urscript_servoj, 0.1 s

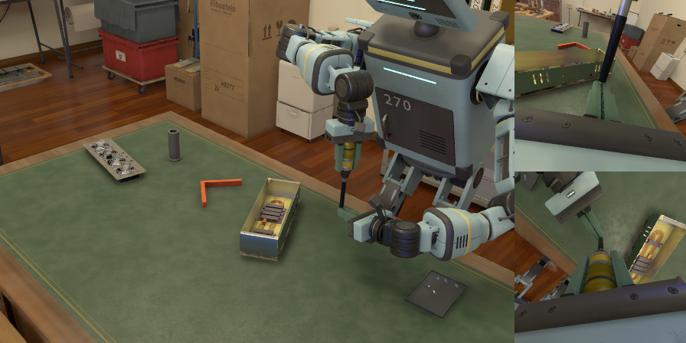R joints 129 3 -99 79 -75 83 11, 499 54 254, 2 3 -100, 89 -45 0, 32. L joints 62 29 -45 78 124 -70 93, 501 63 116, -16 -97 -18, -99 17 0, 2. Torso joints 426. Base. Camera 1550 775 918, -62 -62 -48, -71 70 2
servoj([2.2496, 0.0510, -1.7194, 1.3728, -1.3086, 1.4561, 0.1924]) # right
rq_move(180) # right
servoj([1.0797, 0.5148, -0.7841, 1.3533, 2.1641, -1.2281, 1.6315]) # left
rq_move(251) # left
set_torso([0.426])
set_base([0.000, 0.000, 0.0000])

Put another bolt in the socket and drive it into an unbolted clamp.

servoj([2.2472, 0.0575, -1.7189, 1.3712, -1.3063, 1.4585, 0.1842]) # right
rq_move(254) # right
servoj([1.0793, 0.5143, -0.7829, 1.3535, 2.1657, -1.2274, 1.6302]) # left
rq_move(255) # left
